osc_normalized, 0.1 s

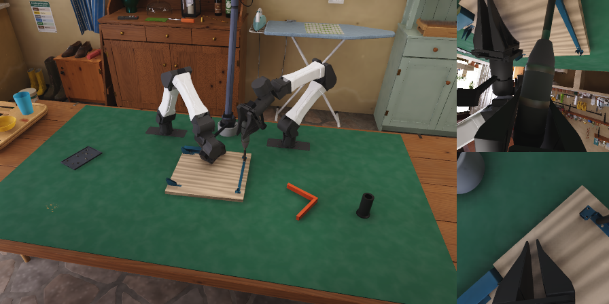R 210 18 30, -44 25 -87, 49 87 0, 12. L 259 104 155, 67 -57 -48, 65 76 0, 35. Camera 1441 267 916, -80 -15 -58, -18 98 0

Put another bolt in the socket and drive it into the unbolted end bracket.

[0.000, 0.000, 0.000, 0.000, 0.000, 0.000, 0.67, 0.000, -0.001, 0.000, 0.000, -0.002, 0.015, 0.33]
